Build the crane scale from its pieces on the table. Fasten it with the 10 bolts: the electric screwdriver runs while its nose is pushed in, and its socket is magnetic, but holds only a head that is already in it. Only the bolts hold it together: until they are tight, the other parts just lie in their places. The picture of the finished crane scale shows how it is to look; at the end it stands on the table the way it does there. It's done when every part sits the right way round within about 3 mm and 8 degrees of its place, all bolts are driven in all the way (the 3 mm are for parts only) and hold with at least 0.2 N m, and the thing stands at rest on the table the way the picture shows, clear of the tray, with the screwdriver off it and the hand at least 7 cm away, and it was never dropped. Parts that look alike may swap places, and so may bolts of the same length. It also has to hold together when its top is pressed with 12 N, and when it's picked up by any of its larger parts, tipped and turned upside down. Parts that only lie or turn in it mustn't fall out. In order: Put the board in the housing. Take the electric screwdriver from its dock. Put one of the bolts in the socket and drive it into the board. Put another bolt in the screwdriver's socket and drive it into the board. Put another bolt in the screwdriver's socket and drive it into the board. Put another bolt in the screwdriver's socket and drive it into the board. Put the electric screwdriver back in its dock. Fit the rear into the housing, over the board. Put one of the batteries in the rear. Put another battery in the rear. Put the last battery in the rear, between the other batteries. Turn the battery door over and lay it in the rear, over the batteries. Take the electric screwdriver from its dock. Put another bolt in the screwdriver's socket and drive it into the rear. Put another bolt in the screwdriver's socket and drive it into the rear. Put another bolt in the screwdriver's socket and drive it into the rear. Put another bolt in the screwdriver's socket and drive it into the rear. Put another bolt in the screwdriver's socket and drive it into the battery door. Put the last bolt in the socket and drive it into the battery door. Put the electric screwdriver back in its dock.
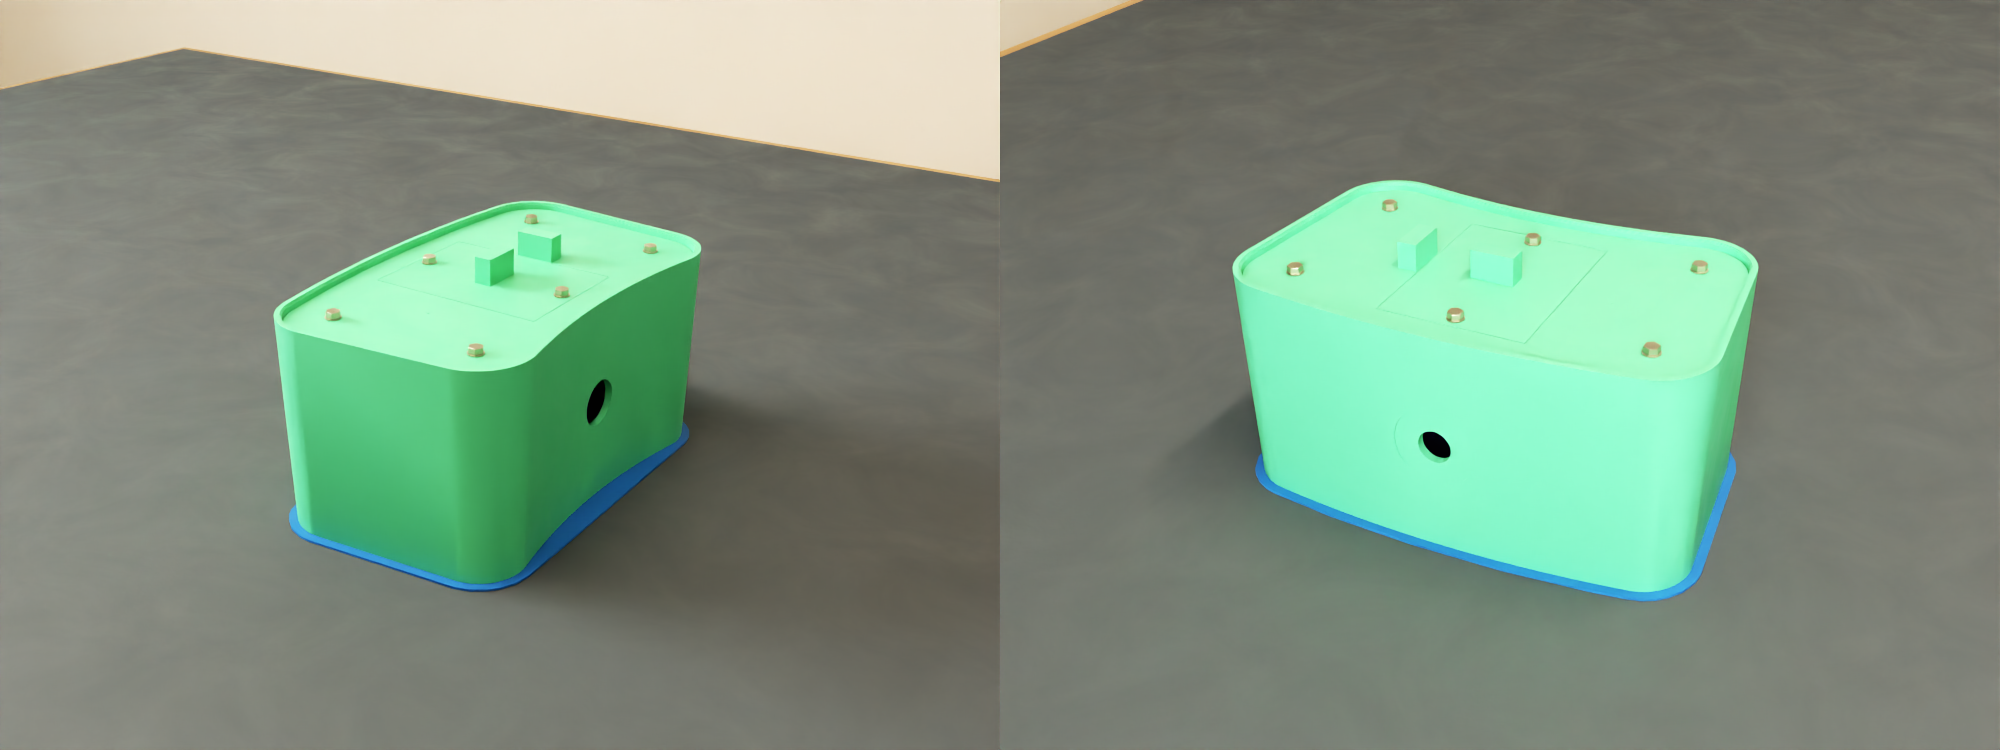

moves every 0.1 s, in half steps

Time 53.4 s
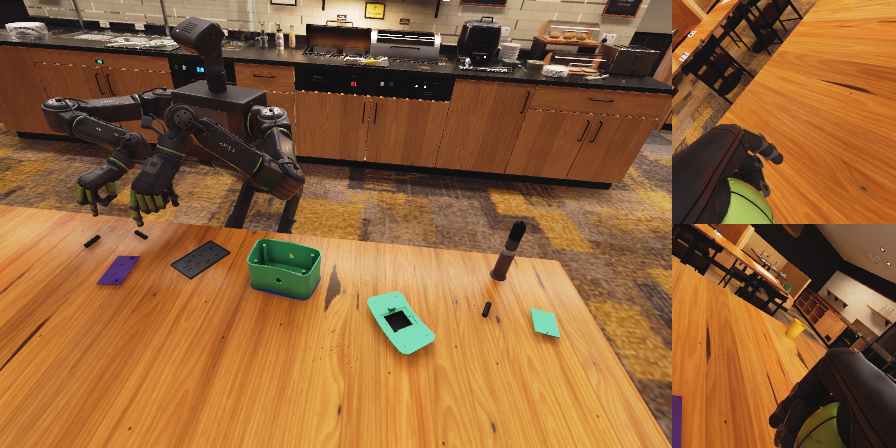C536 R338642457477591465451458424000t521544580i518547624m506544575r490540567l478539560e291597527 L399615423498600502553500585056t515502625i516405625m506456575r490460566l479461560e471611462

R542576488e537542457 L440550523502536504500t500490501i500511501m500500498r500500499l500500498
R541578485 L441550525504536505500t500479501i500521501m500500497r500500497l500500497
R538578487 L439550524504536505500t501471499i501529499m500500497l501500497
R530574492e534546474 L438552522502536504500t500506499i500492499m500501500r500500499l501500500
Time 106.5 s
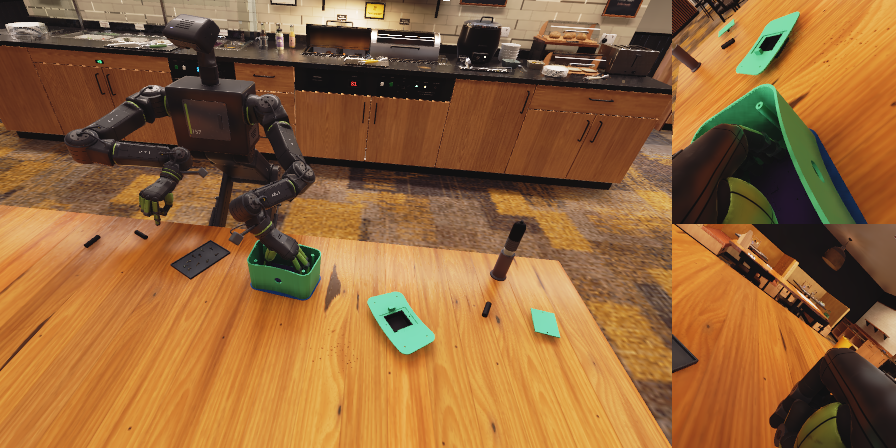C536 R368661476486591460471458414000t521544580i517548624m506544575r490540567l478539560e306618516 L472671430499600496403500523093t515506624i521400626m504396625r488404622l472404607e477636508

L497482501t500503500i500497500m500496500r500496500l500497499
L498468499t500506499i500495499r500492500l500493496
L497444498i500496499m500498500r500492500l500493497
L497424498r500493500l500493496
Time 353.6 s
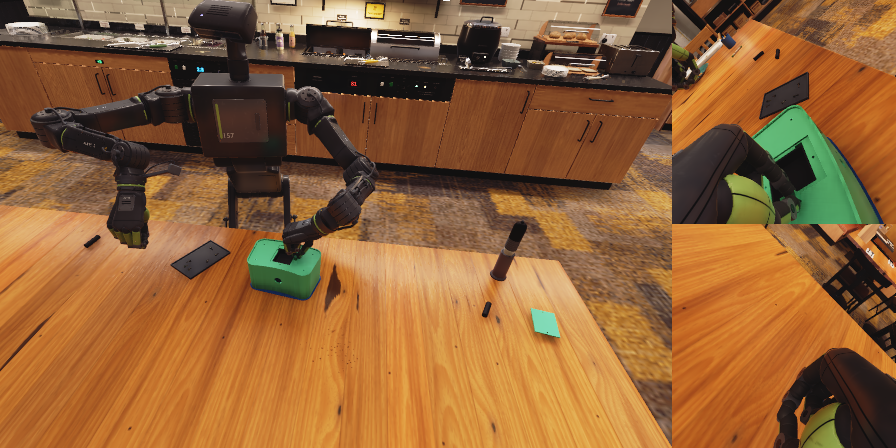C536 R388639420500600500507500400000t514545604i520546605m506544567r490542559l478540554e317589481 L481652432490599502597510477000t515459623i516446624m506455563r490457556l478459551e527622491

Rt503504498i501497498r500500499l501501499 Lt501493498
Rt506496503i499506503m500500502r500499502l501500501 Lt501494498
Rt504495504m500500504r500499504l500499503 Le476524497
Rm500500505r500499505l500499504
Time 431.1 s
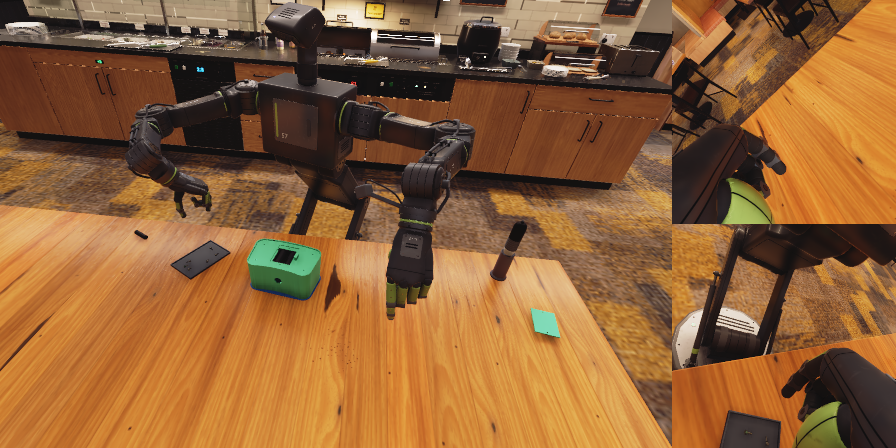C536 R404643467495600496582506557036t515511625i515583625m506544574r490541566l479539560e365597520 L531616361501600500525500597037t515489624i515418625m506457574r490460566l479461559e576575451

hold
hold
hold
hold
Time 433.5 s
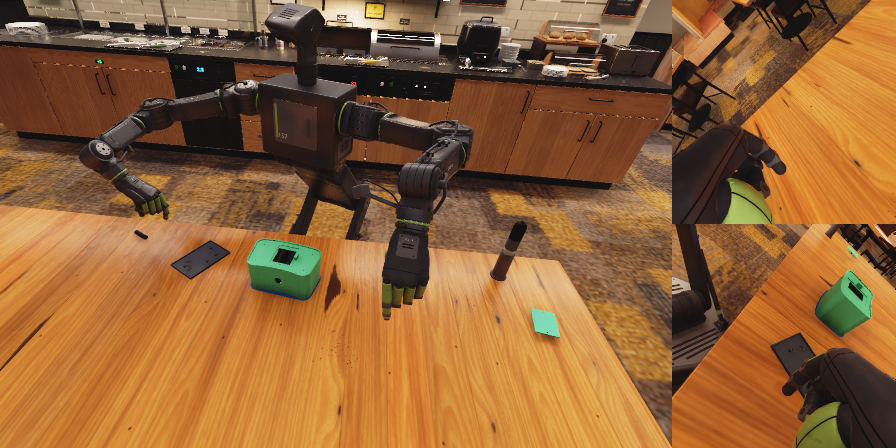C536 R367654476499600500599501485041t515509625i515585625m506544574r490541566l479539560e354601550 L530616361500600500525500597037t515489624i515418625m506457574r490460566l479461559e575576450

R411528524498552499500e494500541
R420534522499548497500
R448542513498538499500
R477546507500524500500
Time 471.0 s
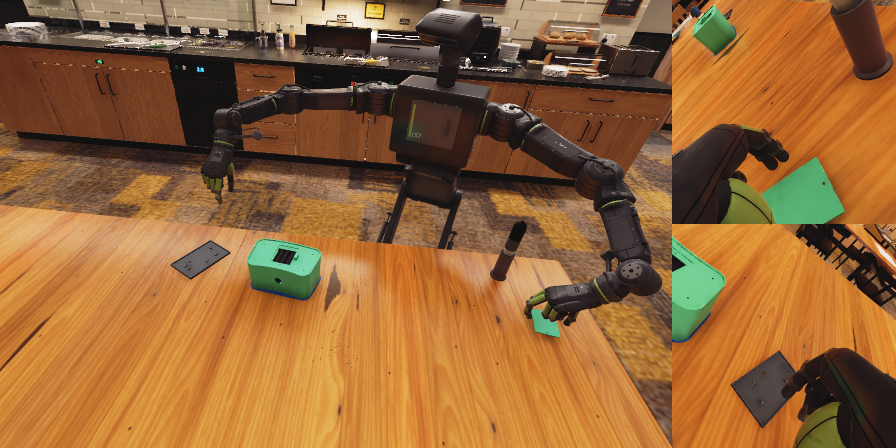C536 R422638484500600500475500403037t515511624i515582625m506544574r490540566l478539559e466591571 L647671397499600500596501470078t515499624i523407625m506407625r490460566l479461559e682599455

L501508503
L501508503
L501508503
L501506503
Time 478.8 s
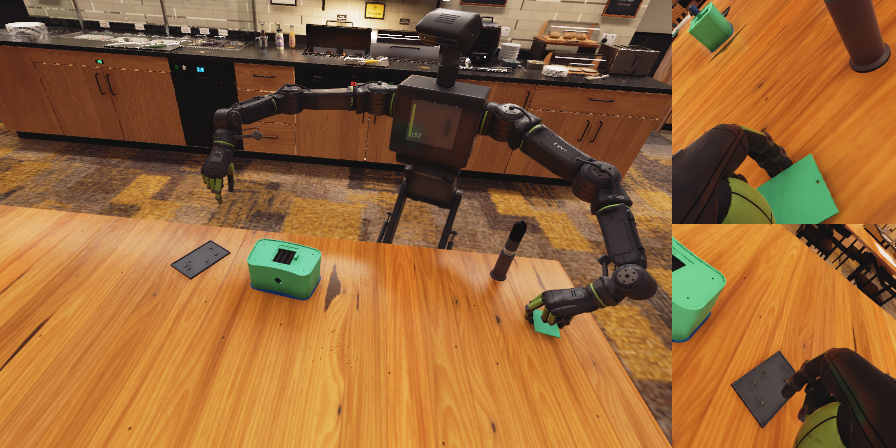C536 R422638484500600500475500403037t515511624i515582625m506544574r490540566l478539559e466591571 L647674397499600500596501470056t515489625i523418626m507418625r490459559l479459554e681601455

R517496499495506488500t500511500i500488500 L501494503
R533496496491512476500t500511500i500488500 L501486503
R540496496490514471500t500511500i500490500 L502470501
R540496496491514469500t500504500i500495500 L497452501
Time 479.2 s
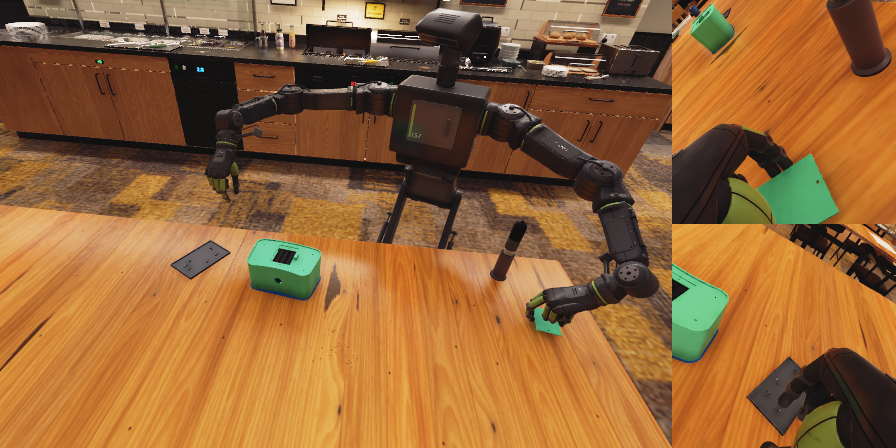C536 R428638482515599494468499405019t515522625i515570625m506544574r490540566l478539559e466592573 L647671397499600500596501470056t515489625i523418626m507418625r490459559l479459554e682600455

R541498497491512469500t500503500i500497500 L482432499501502503500
R541498497491512469500t500500499 L461418495499504506500e499466495
R540498496491514469500t501507498i501492498m500500499r500500499 L436428495497506510500
R540496496491514469500t501514497i502486496m500500497r500500497l501501498 L419446496497508512500
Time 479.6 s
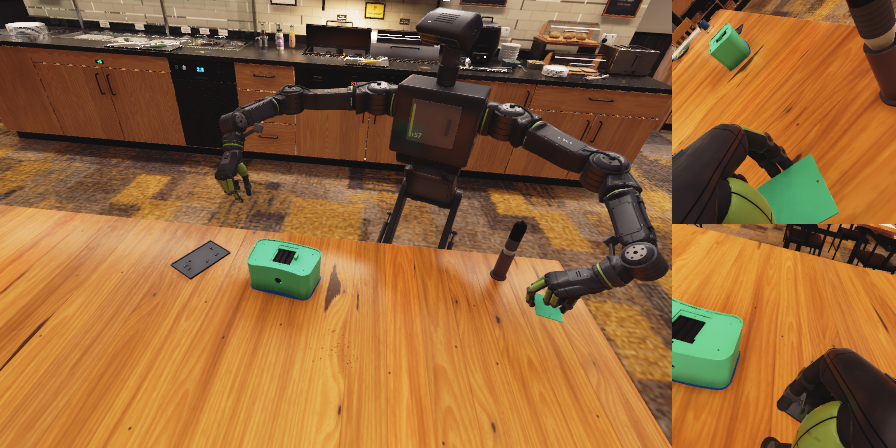C536 R438637481537592485459501409014t515526624i516565625m506544574r490540566l478539559e466593576 L638656396494600499595505468056t515489625i523418626m507418625r490459559l479459554e682594454

R540500498491514469500t502519495i503481494l501501497 L410458498497508512500
R540498496489514468500t501514496i502487496m500500497r500500497 L408460499495508513500
R541498497489514468500t499490503i498512504m500500502r500500502l500500502 L407460501496508514500e462492482
R543498498491514469500r500500502l500500502 L406458502498508515500
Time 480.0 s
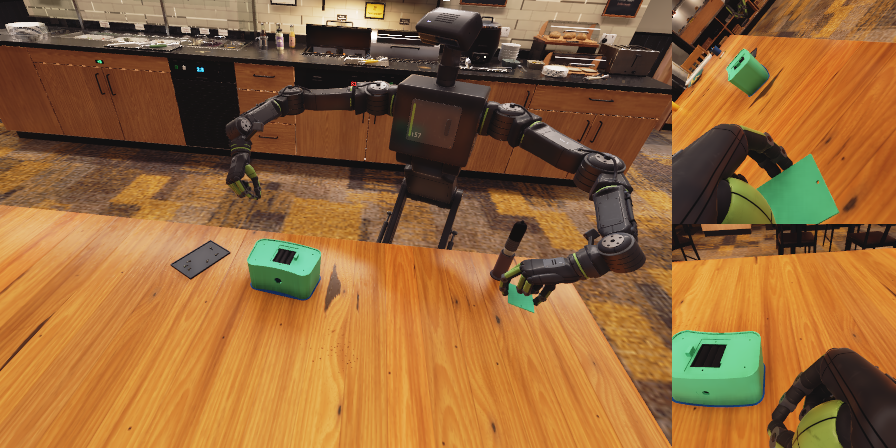C536 R448637479556579473450506414000t516539621i518553622m507544571r490540563l479540557e467595581 L617647395484599497591513462056t515489625i523418626m507418625r490459559l479459554e675592451

R543498498491514469500t499489503 L408458506498508515500
R544498496491512469500m500500502r500500502l500500501 L411460513499508513500
R544496496491512469500 L411458517499508513500e462492487
R547498495491514469500 L409458520500508516500
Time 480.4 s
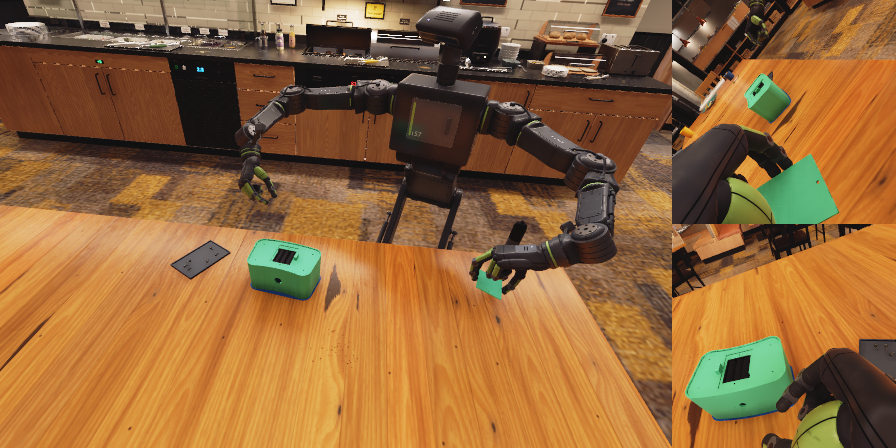C536 R458636477569561462444513418012t515528624i516565626m507544574r490540566l479539559e468595586 L596638397474597498587522456056t515489625i523419626m507418625r490459559l479459554e666591448

R544500496491514469500 L410458526501508517500
R544500496491514469500 L410460530502508515500
R546500497490514471500 L411462533505508515500
R546502497490512471500 L411464536509508517500
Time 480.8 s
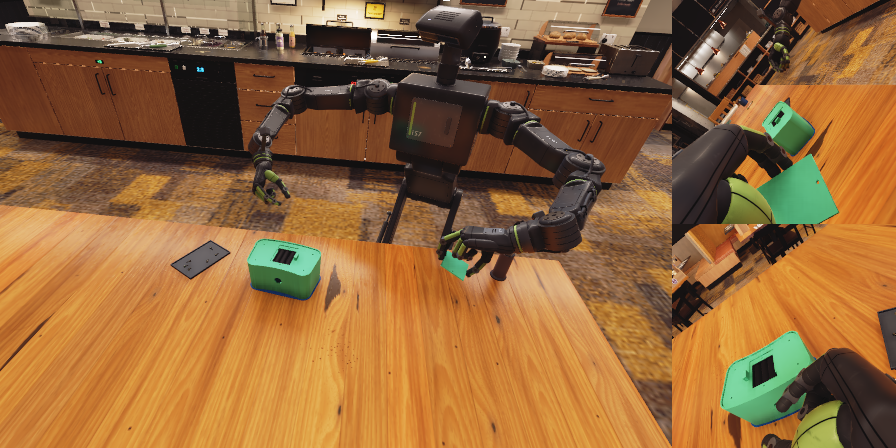C536 R468636476576541450439521424012t515527624i516566626m507544574r490540566l479539559e469597590 L575630404463593502581533451056t515489625i523419626m507418625r490459559l479459554e657591445

R547502495491512469500 L414466540510508518500e450520494
R547502495491514469500 L416466543511508516500
R548500494491514469500 L418470549514508515500e450526498
R546498493491514469500 L418472552516506516500
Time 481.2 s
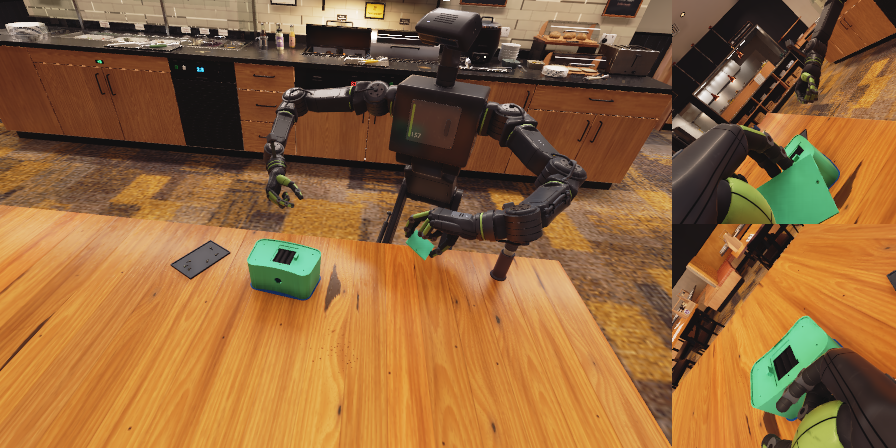C536 R478636474578518439437530428012t515527624i516566626m507544574r490540566l479539559e470601593 L555622414453587513573547450056t515489625i523419626m507418625r490459559l479459554e647596444

R549500492491512469500 L421482555521506515500e445538507
R551498493490514471500 L422484556525506517500
R551502493491514469500 L424496557530504516500e440546515
R551502493491514469500 L429500558533502515500
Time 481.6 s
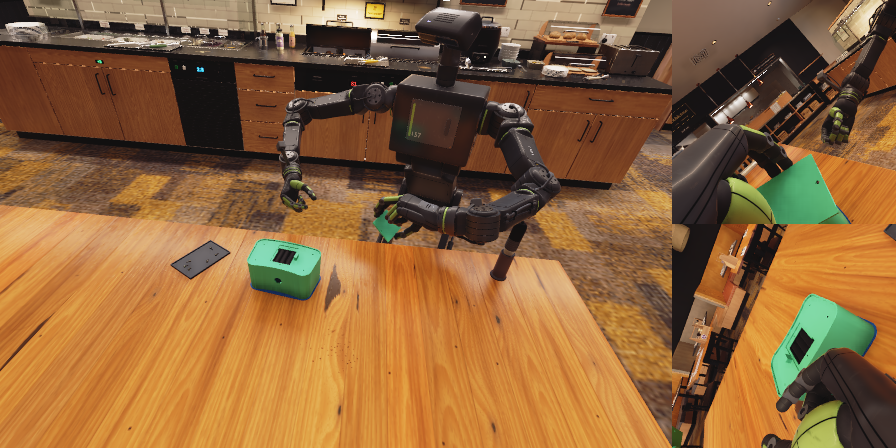C536 R488636472572495431438540432012t515527624i516566626m507544574r490540566l479539559e473612595 L537620427444577531564564458056t515489625i523419626m507418625r490459559l479459554e634604446

R552498491490514471500 L438502554534502513500e445552523
R554498490490514471500 L450508549533502510500
R552492479493510477500 L456514546534502509500
R544488473495504488500 L458516543534502509500
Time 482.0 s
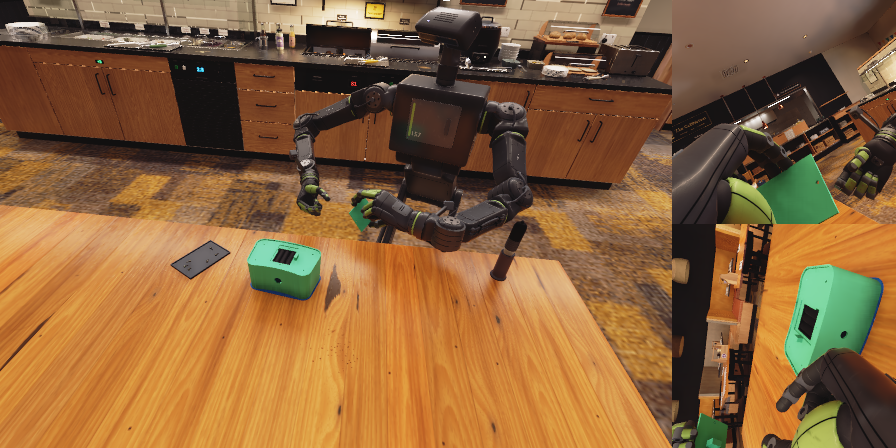C536 R498635468562476426441548435012t515527624i516566626m507544574r490540566l479539559e480626595 L524621439439561551558578476056t515489625i523419626m507418625r490459559l479459554e624615452

R527490479498502496500 L462522540535500507500
L466524538536500505500
L469524540535500504500
L472522539535500504500e468544539
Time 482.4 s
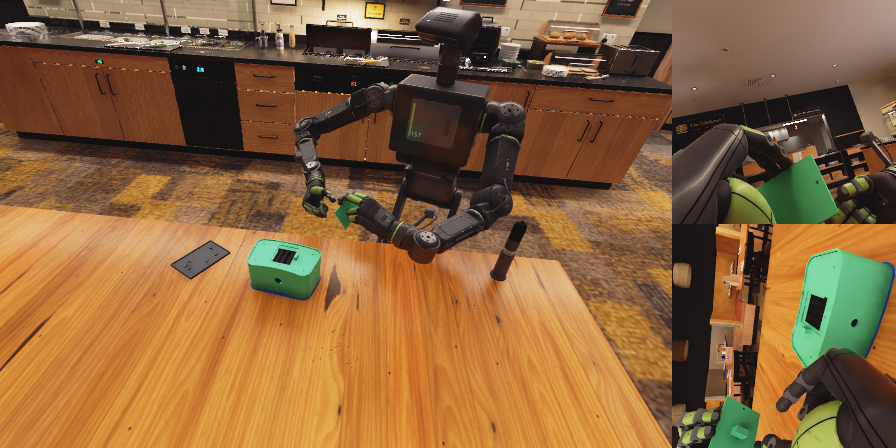C536 R501634465561474425441549435012t515527624i516566626m507544574r490540566l479539559e480628592 L516625447438545564555583495056t515489625i523419626m507418625r490459559l479459554e616623458

L475522539535500504500
L477520535530500504500
L488510521517500503500
L499502506
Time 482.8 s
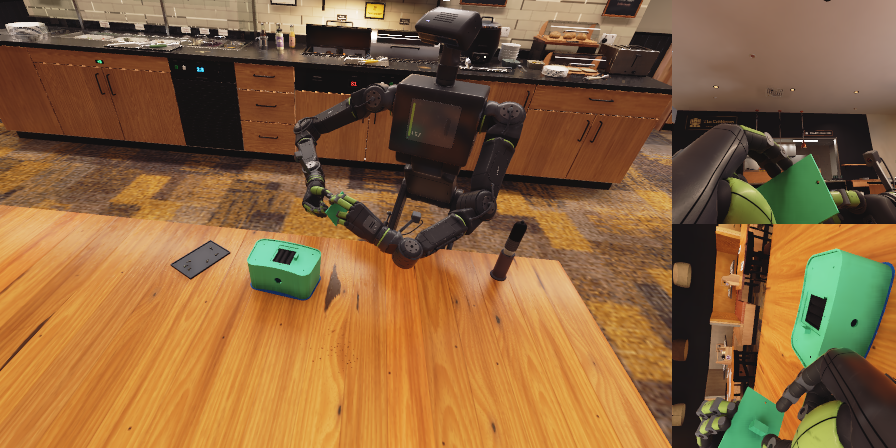C536 R501634466561474425442549435012t515527624i516566626m507544574r490540566l479539559e480628592 L510629455437526573553584516056t515489625i523419626m507418625r490459559l479459554e611631465

L503498502500498500500
hold
L504498500500500500500t501494500
hold
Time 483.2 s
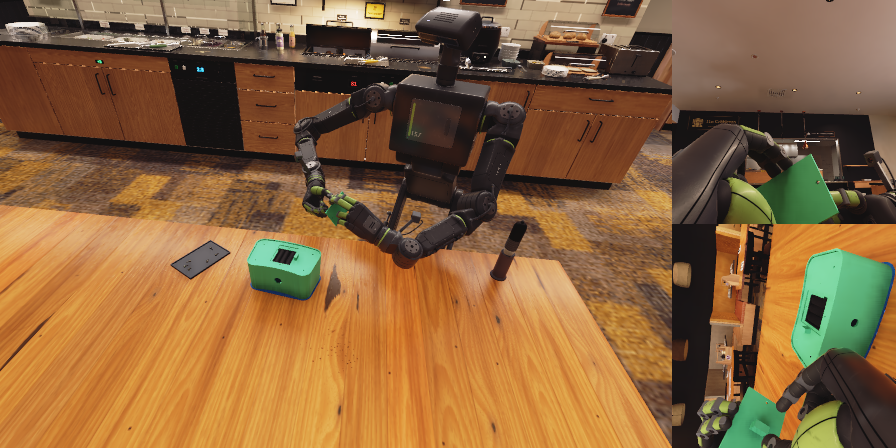C536 R502634466561474425441549435012t515527624i516566626m507544574r490540566l479539559e480628592 L511629455436526572553583516056t515489625i523419626m507418625r490459559l479459554e612631465

hold
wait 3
L502498501
hold
hold
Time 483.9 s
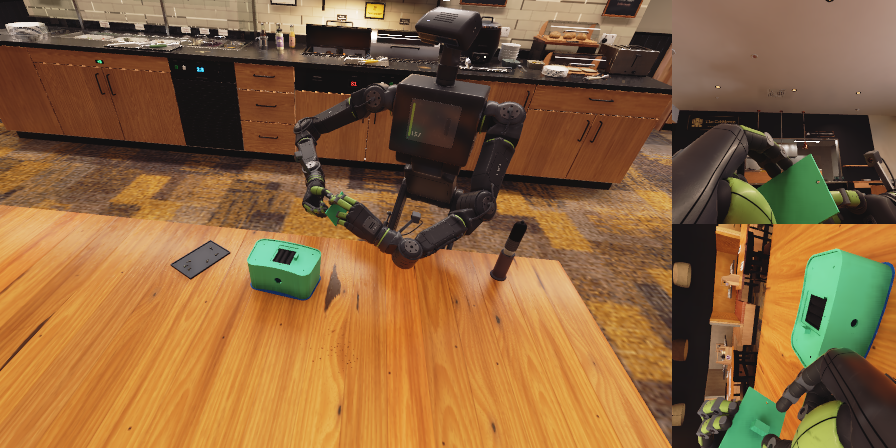C536 R501634466561474425441549435012t515527624i516566626m507544574r490540566l479539559e480628592 L510629455436526573553583516056t516489625i523419626m507418625r490459559l479459554e612631465

hold
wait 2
R507494492500498500500
R517490475499492502500
R522488467500492504500
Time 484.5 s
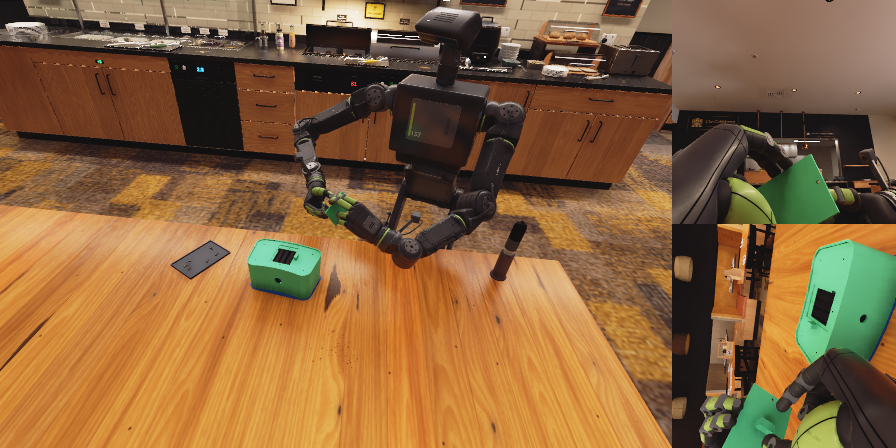C536 R503633463563474427443548433012t515527624i516566626m507544574r490540566l479539559e479628589 L510629455436526573553583516056t516489625i523419626m507418625r490459559l479459554e612631465

R524488468501494503500
R519490479
hold
R504496500499500502500
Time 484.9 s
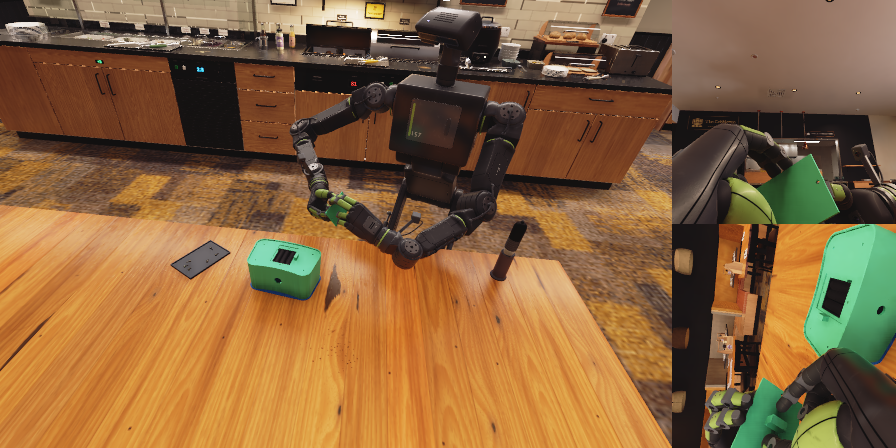C536 R506631458565475429444548432012t515527624i516566626m507544574r490540566l479539559e477626583 L510629455436526573553583516056t516489625i523419626m507418625r490459559l479459554e612631465

hold
Lt500494500
Rt500505500i500494500
hold
Rt500505500i500493500
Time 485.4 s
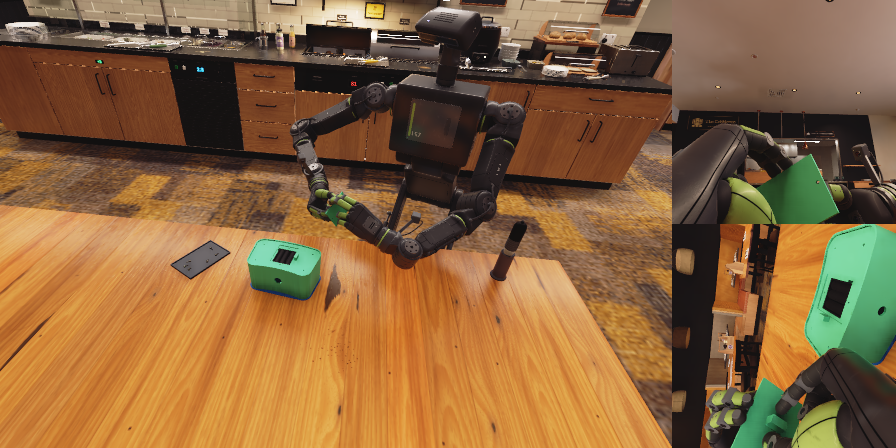C536 R506631458566475429444547432007t515531624i515562626m507544574r490540566l479539559e477626583 L510630455436526573553583516056t515490625i523419626m507418625r490459559l479459554e612631465

Rt500504500i501493500
Rt500504500i501493500
Rt500504500i501493499
Rt500505500i501497499
